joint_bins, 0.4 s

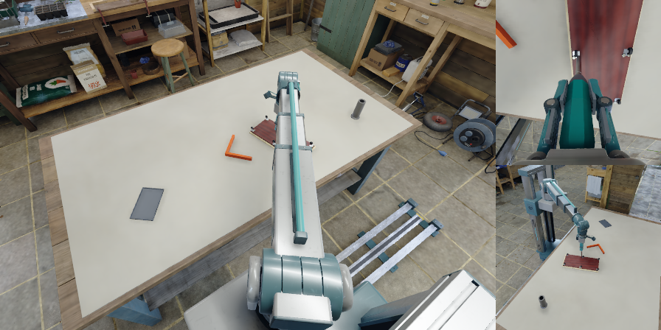R joints 37 87 128 128 1 -87 -52, 618 -429 142, -1 2 -100, 25 -97 -2, 28. Torso joints 680. Base. Camera 18 130 902, 51 -33 -79, -54 -84 0

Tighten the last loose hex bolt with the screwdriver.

132 128 127 127 137 130 121 0 128 128 128 128
